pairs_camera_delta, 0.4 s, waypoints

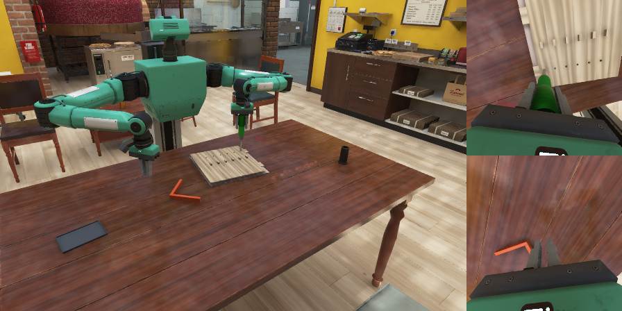R -343 68 1228, -1 89 45, -93 -17 32, 12. L 43 -152 1605, -2 89 45, -100 2 -7, 37. Base. Camera 747, 1 -89 -45

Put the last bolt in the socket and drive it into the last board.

R: position x=+0 y=+0 z=+0 | L: position x=+0 y=+7 z=+3 rotation rx=+0.0 ry=+0.2 rz=-0.3 grip=-37 | base forward=+0 left=+0 turn_left=+0.0
